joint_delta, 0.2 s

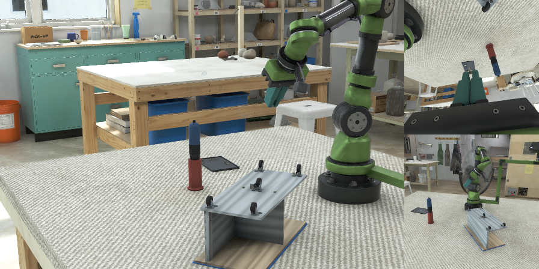R joints 24 -12 41 116 -61 106 81, 251 -19 289, -5 -61 -79, 100 -7 0, 6. Camera 1087 1149 540, -46 -85 -23, -88 48 -2

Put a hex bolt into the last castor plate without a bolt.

R474586547507491425605494
